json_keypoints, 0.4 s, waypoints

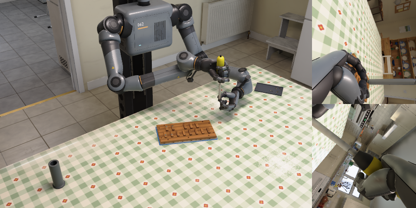R 652 69 274, 99 -12 -10, 13 98 12, 0, tips 38 58 105, 24 37 71, 6 36 70, -12 32 64. L 581 95 110, -26 -93 24, -79 35 50, 0, tips 18 -41 107, 24 -52 108, 6 -44 68, -13 -41 61. Base. Camera 1553 -823 950, -72 43 -55, 52 86 -2
{"right": {"points": [533.6, 83.0, 285.5, 650.8, 58.7, 272.5, 653.4, 78.3, 274.9], "thumb": [37.9, 57.6, 105.2], "index": [24.0, 36.5, 70.7], "middle": [5.6, 35.6, 69.8], "ring": [-12.4, 32.2, 63.8]}, "left": {"points": [612.4, 207.6, 80.4, 573.5, 98.9, 114.6, 589.3, 91.9, 104.6], "thumb": [17.7, -41.3, 106.9], "index": [24.4, -51.8, 108.2], "middle": [5.6, -44.0, 68.4], "ring": [-13.3, -41.1, 60.8]}, "base": [0.0, 0.0, 0.000]}

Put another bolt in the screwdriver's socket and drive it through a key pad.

{"right": {"points": [533.5, 97.4, 286.6, 650.7, 72.0, 275.5, 653.3, 91.8, 276.2], "thumb": [37.0, 61.7, 103.2], "index": [24.0, 43.5, 56.7], "middle": [7.6, 45.6, 56.9], "ring": [-12.4, 44.3, 53.9]}, "left": {"points": [612.2, 207.5, 80.8, 573.3, 98.8, 115.1, 589.1, 91.9, 105.0], "thumb": [18.4, -42.2, 106.4], "index": [24.5, -48.6, 106.1], "middle": [5.6, -44.0, 67.7], "ring": [-13.3, -41.1, 60.9]}}
